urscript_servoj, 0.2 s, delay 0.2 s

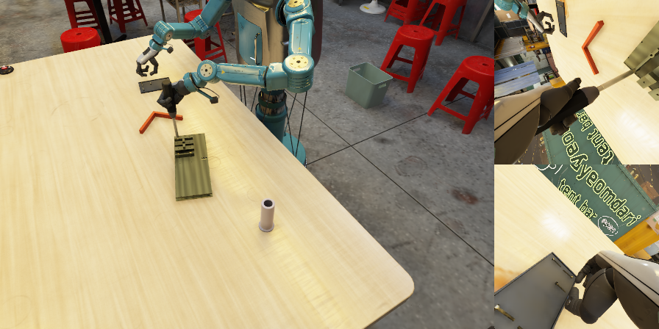R joints 29 31 -25 107 15 -78 36, 546 -256 33, 3 0 -100, 99 -10 3, 3, tips 18 33 106, 18 60 108, 6 43 74. L joints 77 58 -78 105 40 -32 -36, 645 255 183, 84 27 -48, -22 96 15, 0, tips 67 -96 78, 21 -32 74, 4 -29 65. Torso joints 256. Base. Camera 839 1181 833, -36 -61 -71, -87 50 1
servoj([0.5131, 0.5403, -0.4280, 1.8660, 0.2647, -1.3566, 0.6243]) # right
rq_move(246) # right
set_thumb([0.018, 0.033, 0.106]) # right
set_index([0.018, 0.060, 0.108]) # right
set_middle([0.006, 0.043, 0.074]) # right
servoj([1.3479, 1.0169, -1.3532, 1.8285, 0.6921, -0.5528, -0.6251]) # left
rq_move(255) # left
set_thumb([0.067, -0.096, 0.078]) # left
set_index([0.021, -0.032, 0.074]) # left
set_middle([0.004, -0.029, 0.065]) # left
set_torso([0.256])
set_base([0.000, 0.000, 0.0000])

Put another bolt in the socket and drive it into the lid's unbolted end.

servoj([0.5139, 0.5398, -0.4284, 1.8651, 0.2646, -1.3569, 0.6240]) # right
rq_move(247) # right
set_thumb([0.018, 0.033, 0.107]) # right
set_middle([0.006, 0.044, 0.073]) # right
servoj([1.3403, 1.0130, -1.3557, 1.8168, 0.6889, -0.5432, -0.6280]) # left
set_thumb([0.065, -0.096, 0.080]) # left
set_index([0.022, -0.033, 0.066]) # left
set_middle([0.005, -0.035, 0.057]) # left
set_base([0.000, 0.000, 0.0004])
